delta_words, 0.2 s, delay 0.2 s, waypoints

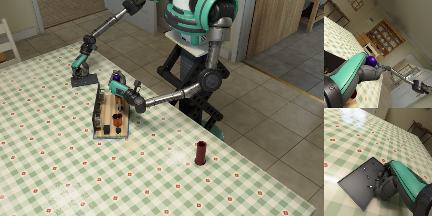R -459 1071 1574, 16 96 -23, -82 0 -57, 4, tips 18 33 106, 18 61 107, 6 43 74, -10 40 66, -21 39 60. L -215 872 1324, -6 -8 99, 99 13 7, 0, tips 36 -64 103, 20 -37 69, 5 -35 69, -9 -31 65, -21 -30 63. Base. Camera 1069, 0 63 77, 100 1 0

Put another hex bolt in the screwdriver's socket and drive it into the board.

R right 0 tipaway 0 close 4t499505500i500496500m500500499r500500500l500500500 L up 1 tipaway 0t499499499i501490487m500492488r499491486l500490484 B500500500
